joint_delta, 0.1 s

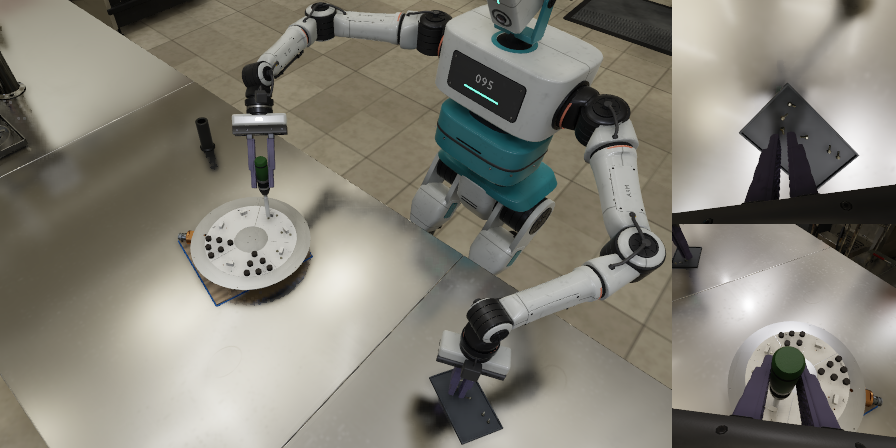R joints 84 59 -85 84 -67 51 -38, 613 -244 191, 42 57 -71, 81 -59 0, 30. L joints 71 48 -78 70 -105 80 -126, 561 380 26, 6 4 -100, -54 84 0, 10. Torso joints 332. Base. Camera 1028 515 1025, -43 -49 -76, -77 64 1

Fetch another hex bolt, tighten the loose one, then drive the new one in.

R500501500502499498501470 L500498502494501503528501 B500500500
